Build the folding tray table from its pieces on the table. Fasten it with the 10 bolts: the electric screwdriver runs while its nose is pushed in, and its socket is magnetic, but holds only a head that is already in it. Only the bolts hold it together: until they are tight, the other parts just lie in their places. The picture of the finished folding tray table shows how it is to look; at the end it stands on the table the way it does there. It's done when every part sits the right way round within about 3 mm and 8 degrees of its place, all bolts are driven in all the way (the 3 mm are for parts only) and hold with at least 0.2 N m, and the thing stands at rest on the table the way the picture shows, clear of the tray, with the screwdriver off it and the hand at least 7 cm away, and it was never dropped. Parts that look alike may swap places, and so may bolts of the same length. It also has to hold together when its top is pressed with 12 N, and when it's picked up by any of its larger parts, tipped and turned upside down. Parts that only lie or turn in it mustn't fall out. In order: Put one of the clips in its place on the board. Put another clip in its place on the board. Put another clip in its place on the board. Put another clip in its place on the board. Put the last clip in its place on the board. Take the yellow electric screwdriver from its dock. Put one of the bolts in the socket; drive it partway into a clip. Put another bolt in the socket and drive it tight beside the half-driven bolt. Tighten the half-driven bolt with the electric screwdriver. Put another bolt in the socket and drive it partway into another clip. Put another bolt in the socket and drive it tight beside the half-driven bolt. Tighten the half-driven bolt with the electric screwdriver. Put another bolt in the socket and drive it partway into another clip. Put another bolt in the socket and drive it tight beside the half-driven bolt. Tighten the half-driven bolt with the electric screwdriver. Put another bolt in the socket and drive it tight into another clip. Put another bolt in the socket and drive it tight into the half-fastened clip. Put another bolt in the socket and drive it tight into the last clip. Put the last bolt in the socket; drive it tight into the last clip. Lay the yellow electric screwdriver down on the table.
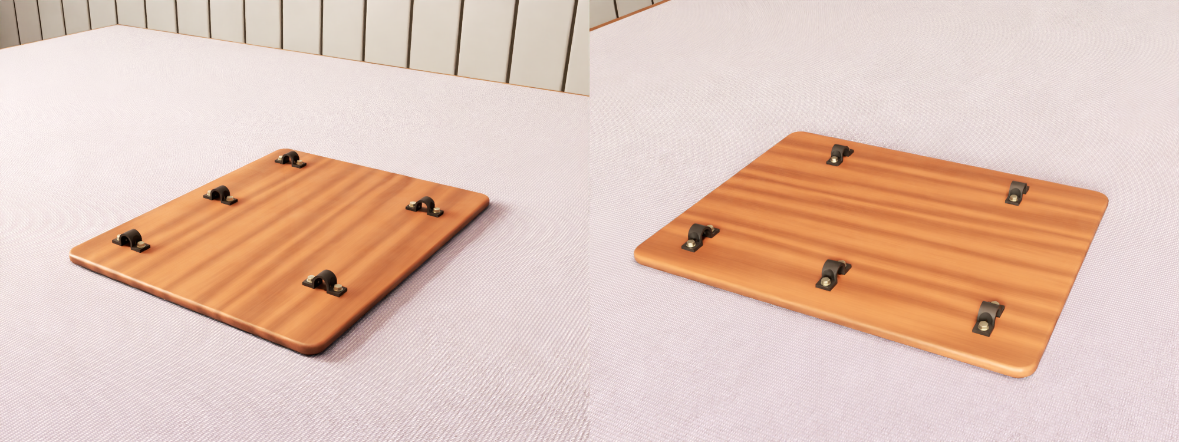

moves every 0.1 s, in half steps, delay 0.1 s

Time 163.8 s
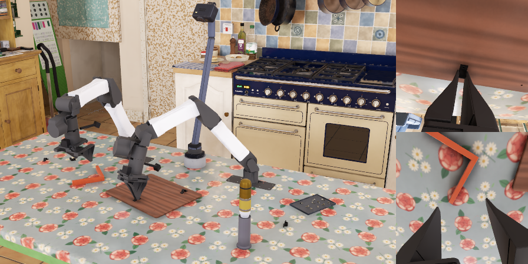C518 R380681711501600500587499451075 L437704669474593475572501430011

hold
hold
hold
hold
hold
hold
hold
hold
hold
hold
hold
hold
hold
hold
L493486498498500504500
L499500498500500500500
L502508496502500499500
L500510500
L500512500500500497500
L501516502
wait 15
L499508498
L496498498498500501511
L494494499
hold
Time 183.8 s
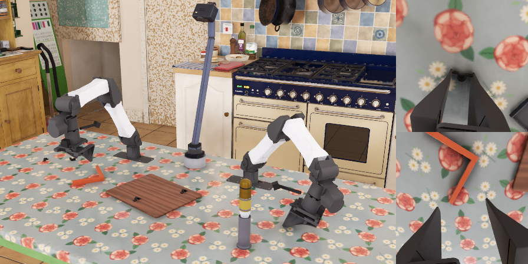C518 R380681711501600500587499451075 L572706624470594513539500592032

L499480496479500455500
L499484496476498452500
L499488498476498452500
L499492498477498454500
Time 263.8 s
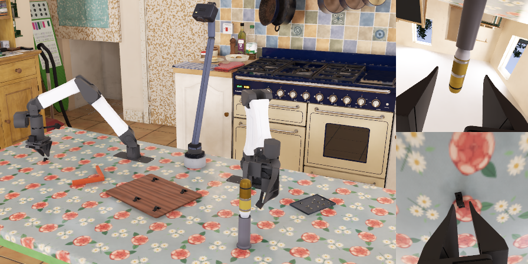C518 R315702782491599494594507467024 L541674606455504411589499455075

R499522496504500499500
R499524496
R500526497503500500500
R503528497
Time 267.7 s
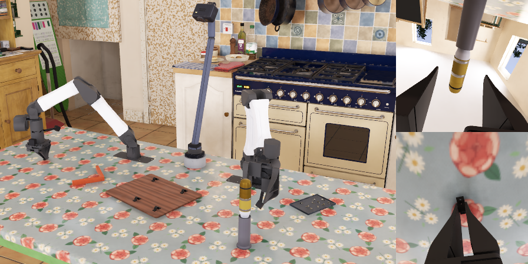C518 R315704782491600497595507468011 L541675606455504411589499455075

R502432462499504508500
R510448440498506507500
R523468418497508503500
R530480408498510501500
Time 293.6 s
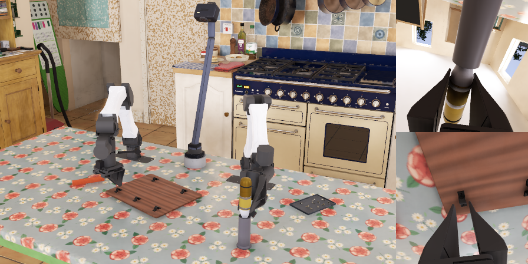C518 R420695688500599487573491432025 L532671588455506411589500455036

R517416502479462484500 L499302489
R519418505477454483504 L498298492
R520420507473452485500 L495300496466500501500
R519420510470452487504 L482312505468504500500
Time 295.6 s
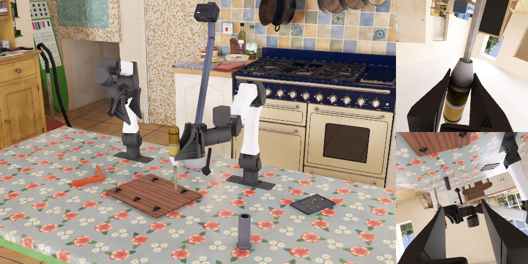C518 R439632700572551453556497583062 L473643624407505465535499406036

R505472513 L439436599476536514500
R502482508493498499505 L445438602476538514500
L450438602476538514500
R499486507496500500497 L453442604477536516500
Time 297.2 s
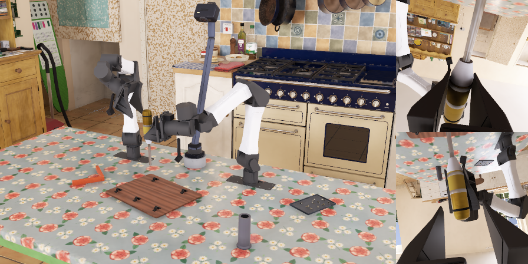C518 R440627702575546453550506586064 L447649695413505549451500413036

hold
hold
hold
hold
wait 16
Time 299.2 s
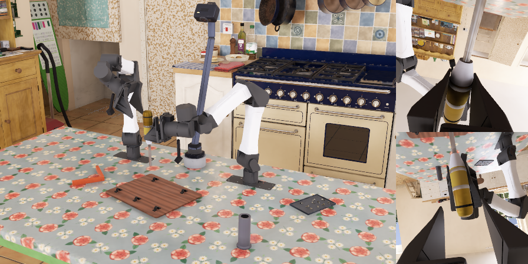C518 R440627702575546453550506587064 L447650696413505549451500413036

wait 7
R501488506
R508496502497500499500
R514506497
R525514491
R534516488499500498500
R537516484498498497500
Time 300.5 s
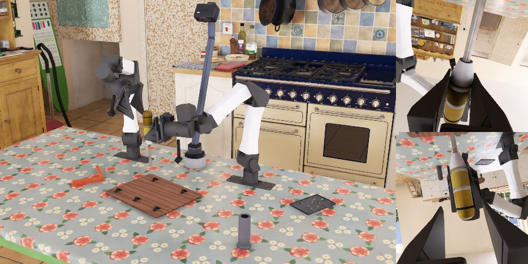C518 R442629700576545453550506586064 L447650696413505549451500413036

R535520485
R535520485496500497500
R533516486496500497500
R528510489496500497500
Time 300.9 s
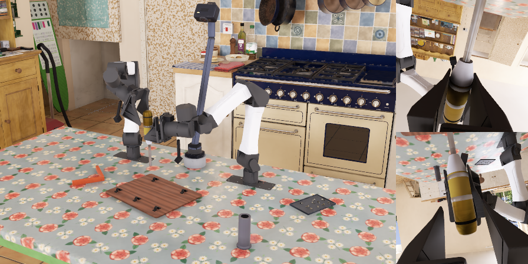C518 R449633697577544454549505587064 L447650696413505549451500413036

R521506493
R512502498
hold
hold
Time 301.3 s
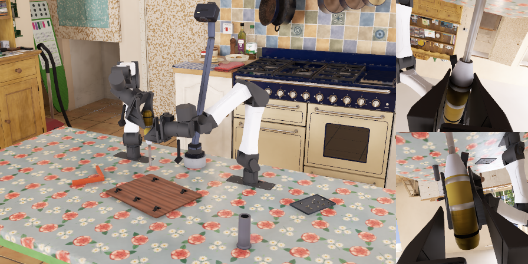C518 R454635695578542454549505587064 L447650696413505549451500413036

R501498502
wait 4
R501498502499500498460
R501498502499500498460
R504498503497500499460
R504498503497500499460
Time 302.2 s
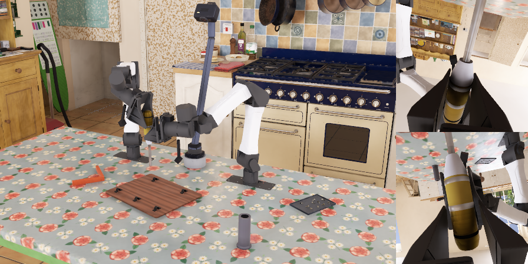C518 R453635694578542454549505587042 L447650696413505549451500413036

R500498500497500499490
R500498500498500501490
R504498503498500501490
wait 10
R502492499497500499500 L495468503491504517500
R506476499491498496500 L497482502496502509500
R511462499484494495500 L498494501499500503528
R511460499 L498496501498500501500
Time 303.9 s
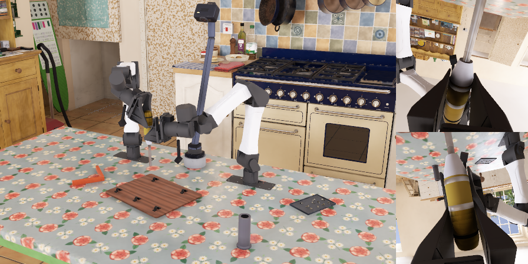C518 R454635695578542454549505587037 L447650696413505549451500413037

hold
hold
L498494501501500502500
hold
hold
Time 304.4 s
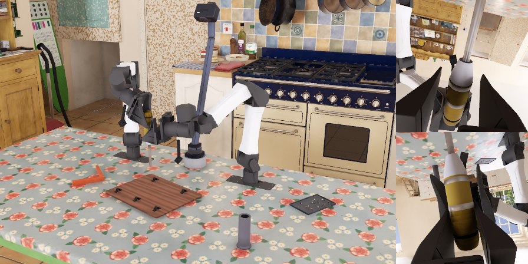C518 R454635695578542454549505587037 L447650696413505549451500413064

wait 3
L503496498
L516500491
L532504487500500500500
L551504476
L563500469
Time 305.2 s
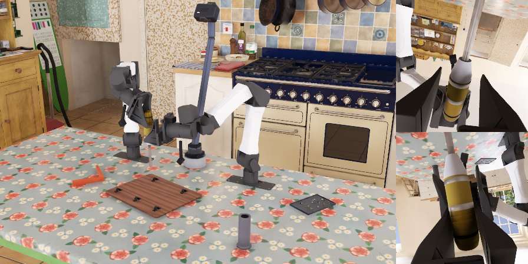C518 R454635695578542454549505587037 L450651693413505548452501413064

L568500466
L566504470
L554506478
L540506489
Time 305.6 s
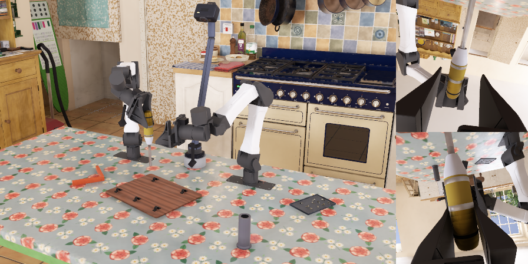C518 R454635695578542454549505587037 L463651686412505548452500412064

L523504496
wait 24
L507502505
hold
hold
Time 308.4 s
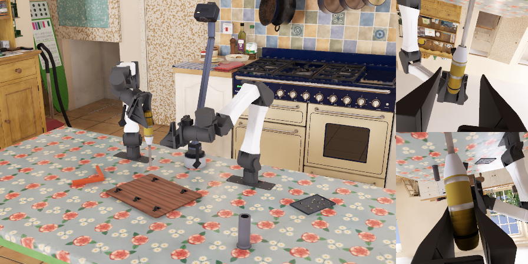C518 R454635695578542454549505587037 L465651685412505548452500412064

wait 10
R510460497484496495500 L506492503500502500500
R512458493484502495500 L503472501499502503500
R517456486482512496500 L500452496499500503500
R523452480482522496500 L501434493498496501503
R527442478482530492500 L504442479504488495500
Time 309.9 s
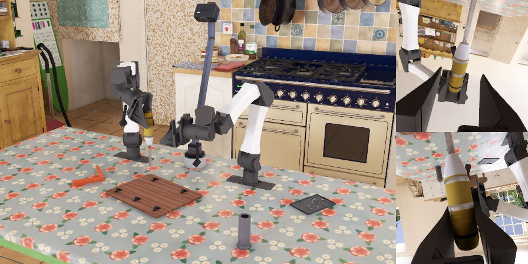C518 R454635693575543450553505584037 L465648685413504548452500412064

R531428473479536487500 L508464457513478490493
R533414472475540480500 L514492432524466482500
R534404474472540475500 L521512415531456478495
R530396481469538469500 L529524405535452476500
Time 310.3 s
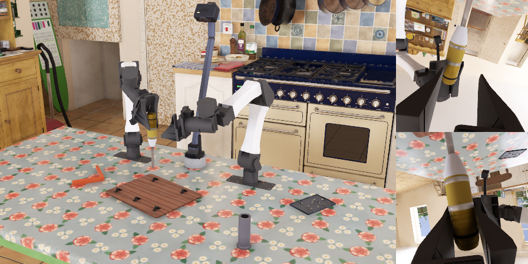C518 R459633688558542430576501565037 L467642676406508534467514407056

R530392483468538463500 L535532402539450476500
R524402489468530463500 L541534406540448477500
R519416494469520469500 L547534409539446480495
R511430496469510478500 L554532412539448483500
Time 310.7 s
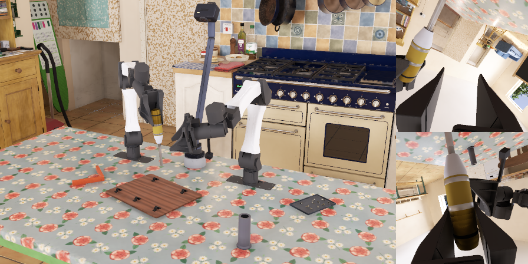C518 R463628686545532417589492545037 L473648660402517509498536407056

R509434495 L562534414539446483497
R505432497 L568536420540446485500
L573536426539448487497
L578536431540446489500
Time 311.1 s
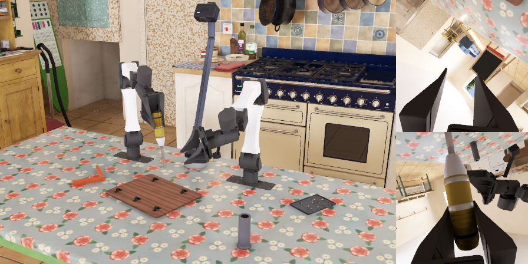C518 R464630685543529414590489541037 L484655645406529480533556424048

L580536439540446489497
L586534445541444491500
L587534451539444492497
L592534455538444494500
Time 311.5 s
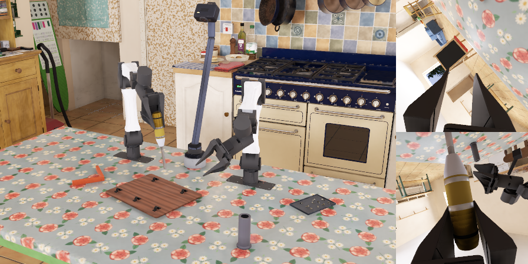C518 R464631685543529414590489541037 L500662633420543458559568457042

L594536459538444494497
L596536467536444495500
L596534475536444495497
L600534482536444498500
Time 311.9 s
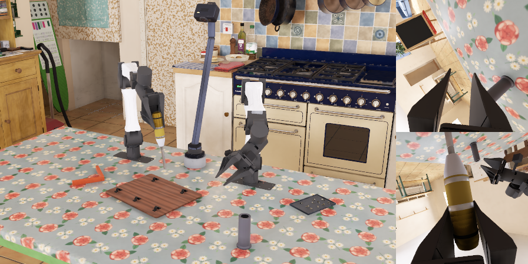C518 R464631685543529414590489541037 L517669626440557444570572498036

L599536488536444498497
L598536495536442498500
L598534502534442499497
R505416497472502486500 L602534509532442500500
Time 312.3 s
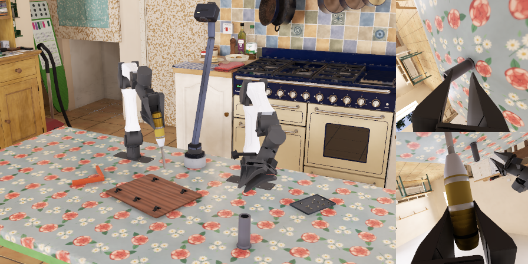C518 R464631685543529414590489541037 L536675623462571441564566539030

L601534516532444500497
L597534526532444500500
L595530534532442500497
L592528540532442500500
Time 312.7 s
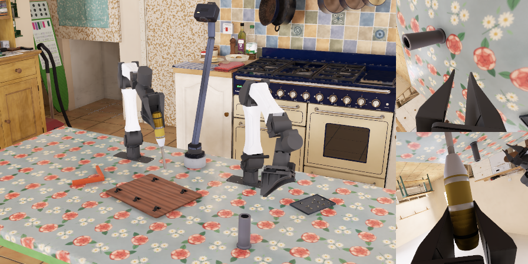C518 R464631685542529414591489541037 L555682627484583447542555572024

L590528546531444501497
L589526551531444501500
L586522555531444501497
L583522561531444501500
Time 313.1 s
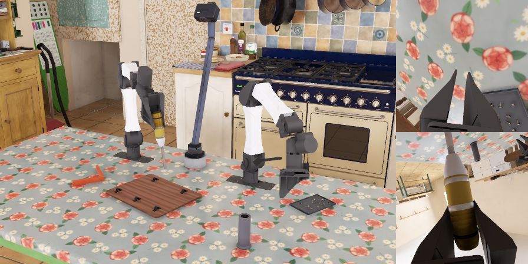C518 R464631685542529414591489541037 L572687635501592461510539592018

L578520564530446499500
L572518570530446499500
L566514576528446500495
L553518578529450502500
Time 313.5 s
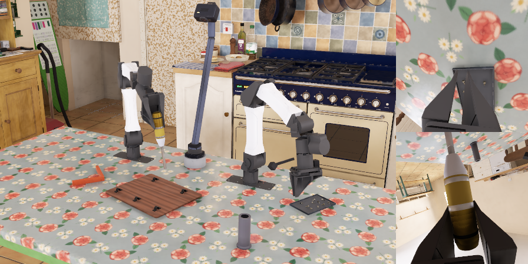C518 R464631685542529414591489541037 L588692649512598484472519594010

L540528574527456503500
L526538554520470503500
L518548531512482500500
L509550516
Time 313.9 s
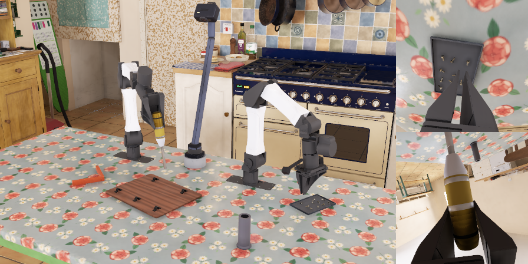C518 R464631685542529414591489541037 L596696660514599500450507586009

L505542509504494500500
L504528507
hold
L503512505
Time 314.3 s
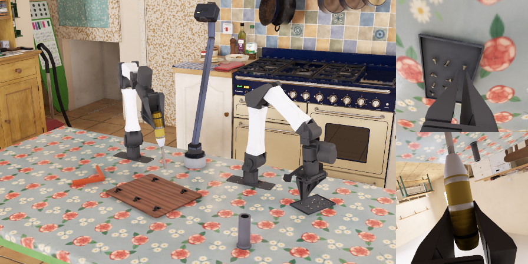C518 R464631685542529414591489541037 L596702661513599503447505585009

hold
hold
hold
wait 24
L509508504501498497500
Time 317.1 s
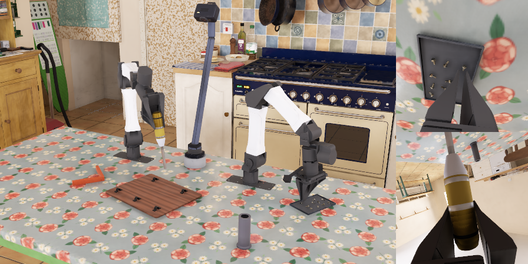C518 R464631685542529414591489541037 L596703662513599503447505585009

L514506504500496496500
L516502505502496495500
L516500505501498493500
L515498503
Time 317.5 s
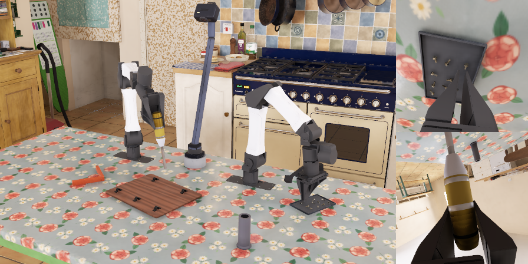C518 R464631685542529414591489541037 L598703662515599503447506584009

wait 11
L507500501498500497500
L504500500499502498500
L502502499499506498500
L499502498498506501500
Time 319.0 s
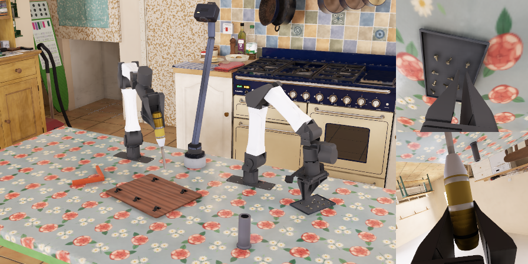C518 R464631685542529414591489541037 L598703662515599502447507585009

L498508501501504502500
L497514502502502503500
L498518505505500504500
L496520505505502504500
